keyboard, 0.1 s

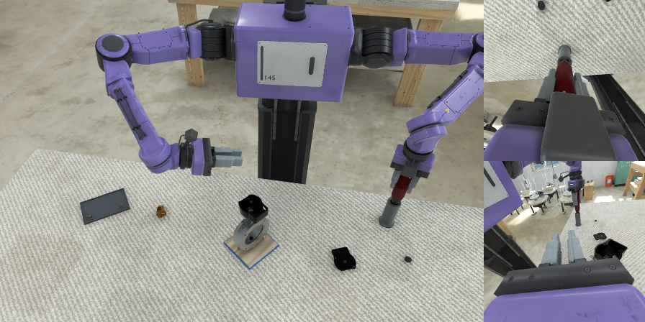R -31 729 723, 97 20 14, 14 0 -99, 18. L 428 830 704, -1 100 1, -89 -1 45, 35. Camera 1008, -2 72 70, 100 3 0

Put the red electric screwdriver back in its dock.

L> f1 x35
